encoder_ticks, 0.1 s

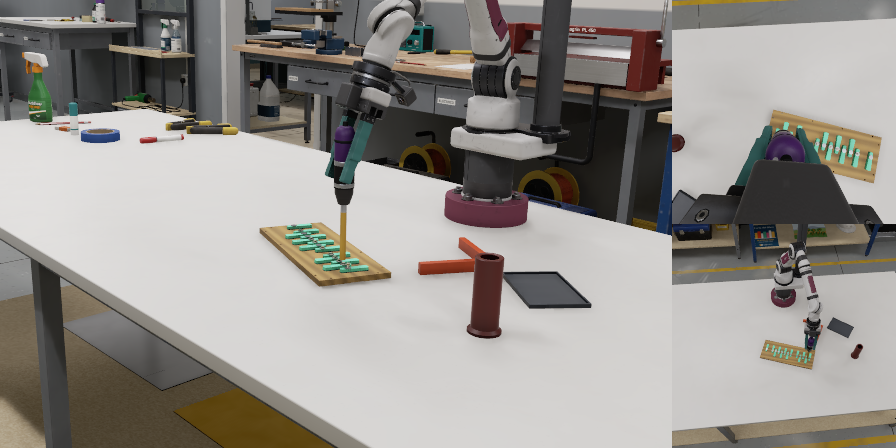R joints -14 30 95 -25 43 23, 494 90 934, 35 -6 -93, -17 -99 0, 32. Camera 1346 1030 1213, -64 -71 -27, -75 66 2
1885,2386,3130,1766,2535,2307,32

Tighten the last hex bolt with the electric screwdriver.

1882,2385,3128,1763,2539,2310,26
